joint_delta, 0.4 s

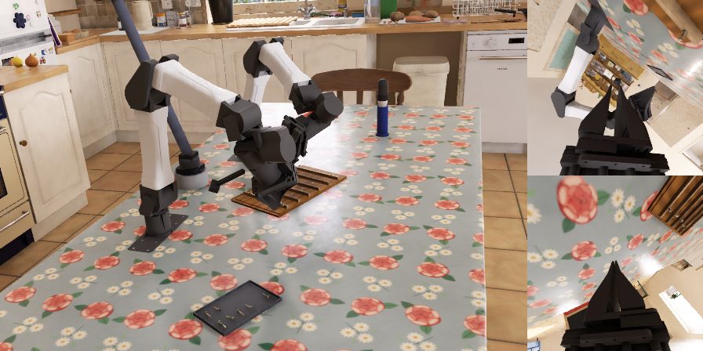R joints -12 5 108 55 58 -25, 372 -291 859, 30 48 -82, -35 86 38, 2. L joints 39 29 91 21 16 -24, 306 -105 892, -47 -85 -21, 83 -36 -42, 12. Camera 767 -1321 1389, -34 86 -38, 94 34 -7

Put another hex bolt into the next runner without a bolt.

R575431569471410459498 L507503495478499523500
